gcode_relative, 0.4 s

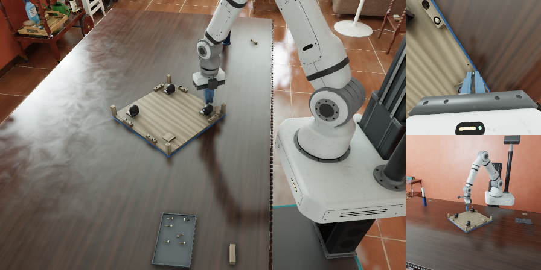R 362 -342 34, 0 0 -100, -96 -28 0, 6. Base. Camera 486 645 776, -7 -73 -68, -99 10 0

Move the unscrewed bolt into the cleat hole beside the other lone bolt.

G91 G1 X0.0 Y0.3 Z0.1 A0.0 B0.1 C44.0 S5.0
